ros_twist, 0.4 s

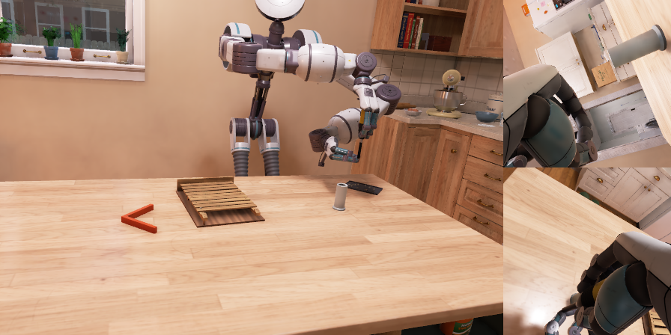R 777 136 272, -13 -2 -99, 96 -25 -12, 20, tips 22 39 153, 34 78 154, 9 80 154. L 783 136 165, 77 63 -7, -64 75 -18, 0, tips 25 -49 133, 28 -65 136, 9 -56 78. Base. Camera 2050 -702 539, -91 30 -29, 29 96 8

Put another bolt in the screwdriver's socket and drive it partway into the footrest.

right_twist: {linear: {x: 0.000, y: 0.003, z: -0.007}, angular: {x: 0.00, y: 0.00, z: 0.00}}
right_gripper: {position: 0.005}
right_thumb: {thumb_x: 0.000, thumb_y: 0.000, thumb_z: 0.000}
right_index: {index_x: 0.000, index_y: 0.000, index_z: 0.000}
right_middle: {middle_x: 0.000, middle_y: 0.000, middle_z: 0.000}
left_twist: {linear: {x: 0.000, y: 0.000, z: 0.000}, angular: {x: 0.00, y: 0.00, z: 0.00}}
left_gripper: {position: 0.000}
left_thumb: {thumb_x: 0.000, thumb_y: 0.000, thumb_z: 0.000}
left_index: {index_x: 0.000, index_y: 0.000, index_z: 0.000}
left_middle: {middle_x: 0.000, middle_y: 0.000, middle_z: 0.000}
cmd_vel: {linear: {x: 0.000, y: 0.000}, angular: {z: 0.000}}
